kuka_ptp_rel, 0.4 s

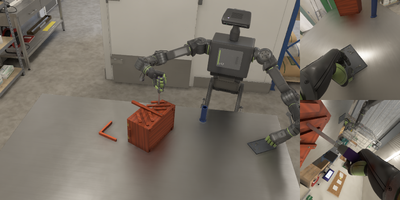R joints 76 49 -45 56 -50 72 29, 658 -311 1119, 89 41 -18, -43 89 -11, 0, tips 35 63 103, 20 37 69, 5 35 69, -9 32 64, -21 38 55. L joints 40 42 -17 59 83 -93 -58, 493 358 782, -25 -16 -96, -53 85 0, 1, tips 18 -35 106, 19 -58 108, 7 -44 75, -10 -40 66, -21 -39 60. Torso joints 363. Base. Camera 1996 96 2090, -76 -27 -60, -34 94 1

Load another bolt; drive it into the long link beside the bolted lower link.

R: PTP_REL {A1 2.66, A2 -0.14, A3 -0.07, A4 -0.17, A5 -0.52, A6 0.63, A7 1.78}
R: SET_little({little_x -0.9, little_y 1.4, little_z -0.1})
L: PTP_REL {A1 -0.15, A2 0.08, A3 0.08, A4 0.21, A5 0.07, A6 0.01, A7 0.05}
